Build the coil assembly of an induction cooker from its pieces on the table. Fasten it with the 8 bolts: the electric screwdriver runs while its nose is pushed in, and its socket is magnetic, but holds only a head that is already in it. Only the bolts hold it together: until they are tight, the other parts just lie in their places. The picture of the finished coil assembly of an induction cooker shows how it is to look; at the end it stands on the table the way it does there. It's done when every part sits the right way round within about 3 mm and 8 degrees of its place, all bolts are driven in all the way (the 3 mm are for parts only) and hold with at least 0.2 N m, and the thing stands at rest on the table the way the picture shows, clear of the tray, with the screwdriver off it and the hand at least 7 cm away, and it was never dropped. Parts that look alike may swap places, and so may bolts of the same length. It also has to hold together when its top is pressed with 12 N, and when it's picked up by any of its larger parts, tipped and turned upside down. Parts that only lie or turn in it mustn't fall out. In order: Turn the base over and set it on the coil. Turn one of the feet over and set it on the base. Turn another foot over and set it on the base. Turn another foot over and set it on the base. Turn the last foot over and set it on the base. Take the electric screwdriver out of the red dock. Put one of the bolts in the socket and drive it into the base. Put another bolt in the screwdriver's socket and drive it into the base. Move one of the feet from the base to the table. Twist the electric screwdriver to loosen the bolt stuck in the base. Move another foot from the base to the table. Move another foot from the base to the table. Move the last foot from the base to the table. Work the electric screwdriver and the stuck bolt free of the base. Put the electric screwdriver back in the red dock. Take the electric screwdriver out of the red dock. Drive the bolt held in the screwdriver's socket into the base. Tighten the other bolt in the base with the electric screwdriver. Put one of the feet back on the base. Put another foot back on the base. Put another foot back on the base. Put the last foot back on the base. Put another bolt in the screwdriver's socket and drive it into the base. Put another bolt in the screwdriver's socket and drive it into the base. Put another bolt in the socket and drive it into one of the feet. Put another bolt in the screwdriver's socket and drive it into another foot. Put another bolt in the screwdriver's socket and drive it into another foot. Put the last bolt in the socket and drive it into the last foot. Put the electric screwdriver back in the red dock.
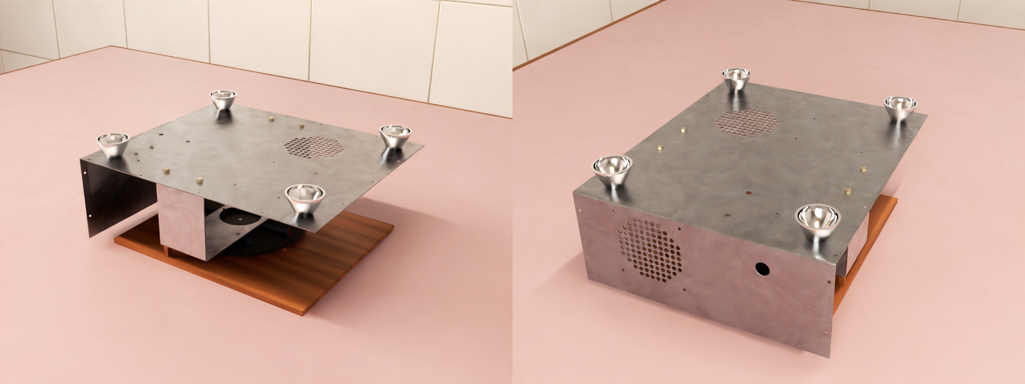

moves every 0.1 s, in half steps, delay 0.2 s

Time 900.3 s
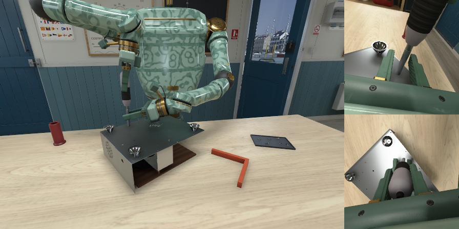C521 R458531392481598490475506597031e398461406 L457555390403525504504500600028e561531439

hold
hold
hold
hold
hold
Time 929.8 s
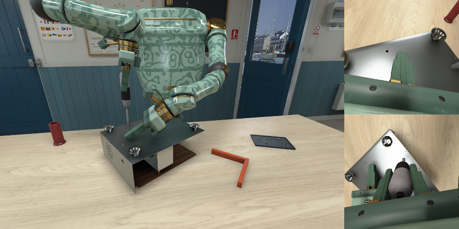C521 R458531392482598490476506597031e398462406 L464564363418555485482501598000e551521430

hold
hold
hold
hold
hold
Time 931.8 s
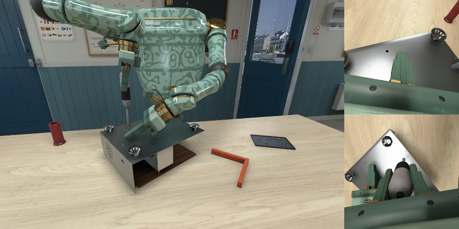C521 R458531392482598490476506597031e398462406 L464564363418555485482501598000e551521430

hold
hold
hold
hold
hold
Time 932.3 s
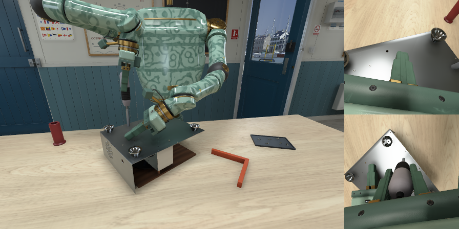C521 R458531392482598490476506597031e398462406 L464564363418555485482501598000e551521430

hold
hold
hold
hold
hold
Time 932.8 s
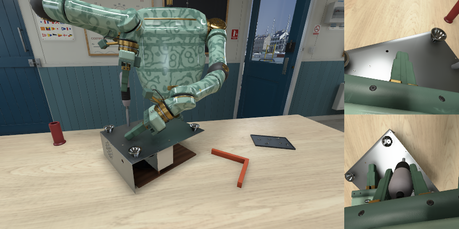C521 R458531392482598490476506597031e398462406 L464564363418555485482501598000e551521430

hold
hold
hold
hold
hold
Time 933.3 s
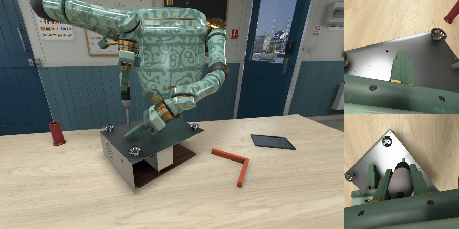C521 R458531392482598490476506597031e398462406 L464564363418555485482501598000e551521430

hold
hold
hold
hold
hold
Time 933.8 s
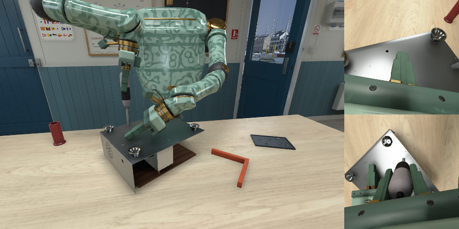C521 R458531392482598490476506597031e398462406 L464564363418555485482501598000e551521430

hold
hold
hold
hold
hold
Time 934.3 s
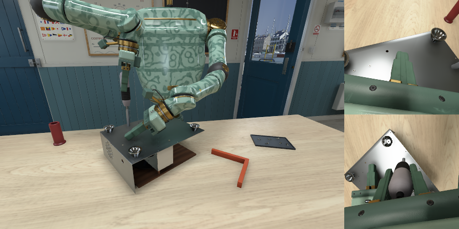C521 R458531392482598490476506597031e398462406 L464564363418554485482501598000e551521430

hold
hold
R501496502498500501500
hold
R501496502496500500500
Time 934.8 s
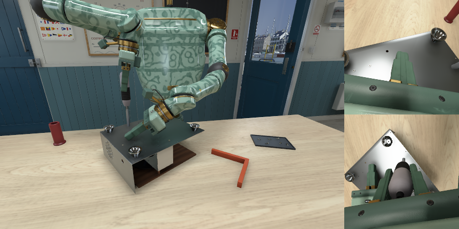C521 R458531392482598489476506597031e398461406 L464564363418555485482501598000e551521430

R500496504
R501496502496500500500
R502496503
R501496502496500500500
hold
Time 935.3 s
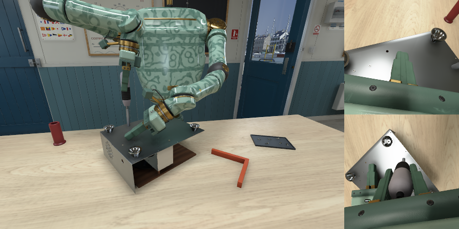C521 R458531393481598488476507597031e398461406 L464564363418555485482501598000e551521430

hold
hold
hold
hold
hold
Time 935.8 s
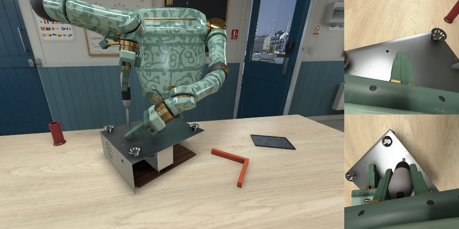C521 R458531393481597488476507597031e398461406 L464564363418555485482501598000e551521430

hold
hold
hold
hold
hold
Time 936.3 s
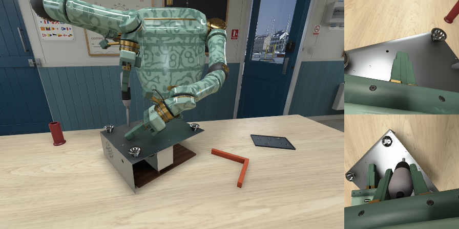C521 R458531393481598488476507597031e398461406 L464564363418555485482501598000e551521430

R501496502496500500500
hold
R500496504494500501500
hold
R500496504494500501500
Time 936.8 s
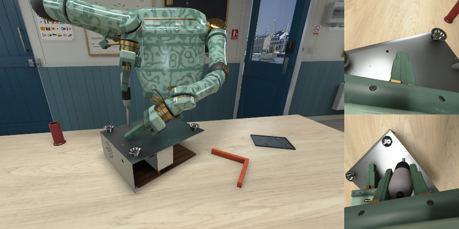C521 R458531393481597487476508597031e398461406 L464564363418555485482501598000e551521430

hold
R500496504494500501490
R502496503494500501490
R501496502494500501490
R501496502494500501490
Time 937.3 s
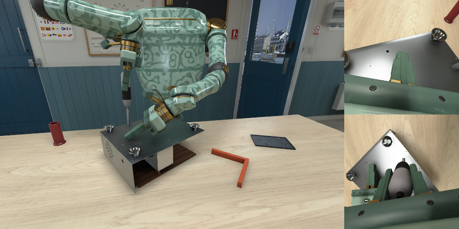C521 R458531394480597486476509597031e399461406 L464564363418555485482501598000e551521430

hold
hold
hold
hold
hold
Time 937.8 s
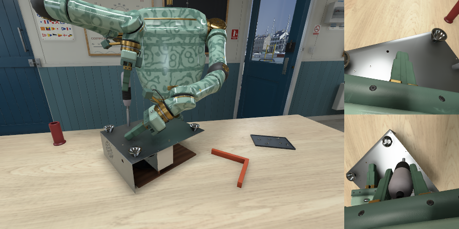C521 R458531394480597486476509597031e399461406 L464564363418555485482501598000e551521430

hold
hold
hold
hold
hold
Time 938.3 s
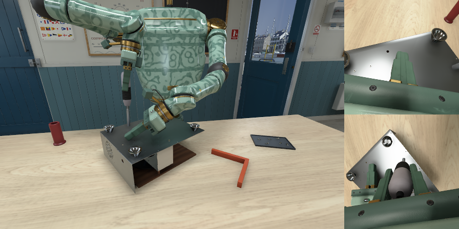C521 R458531394480597486476509597031e399461406 L464564363418554485482501598000e551521430

hold
R499496503
R500496504
R500496504
R501496506493500500500
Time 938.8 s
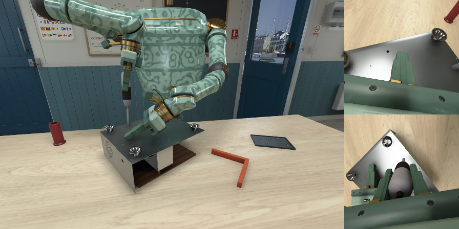C521 R458531394480597486476509597031e399461406 L464564363418555485482501598000e551521430

hold
R501496506493498500500
hold
R501496506
hold
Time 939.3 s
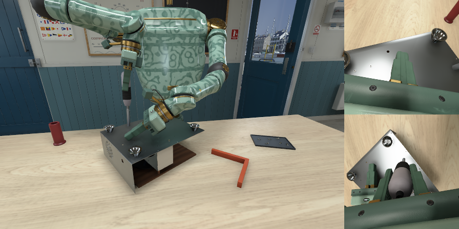C521 R458531394480597485475510596031e399461406 L464564363417554485482501598000e551521430

hold
hold
hold
hold
hold
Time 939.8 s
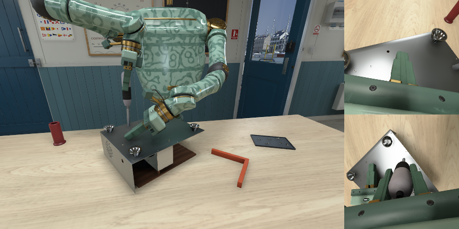C521 R458531394480597485475510596031e399461406 L464564363418555485482501598000e551521430

hold
hold
R502496508493500500500
R502498508
R501496509
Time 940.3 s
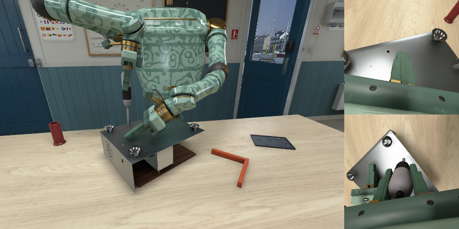C521 R458531394480597485476510596031e399461406 L464564363418555485482501598000e551521430

R502496511493500500500
R502496511491500501500
R502496511
hold
hold
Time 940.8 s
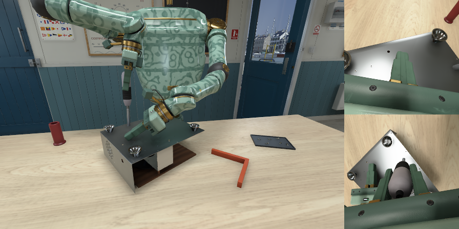C521 R459531395480597484476511596031e400461405 L464564363417554485482501598000e551521430

hold
hold
hold
Re503490501 L504530507
hold
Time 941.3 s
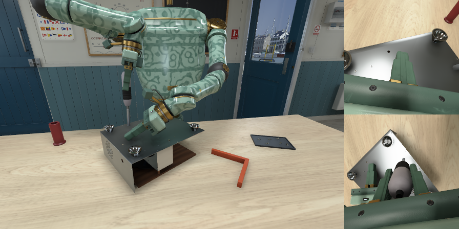C521 R459531395480597484476511596031e400461405 L464564363417554485482501598000e551521430

hold
hold
R502496508
R502496511 L506528506
R503496512490498499500
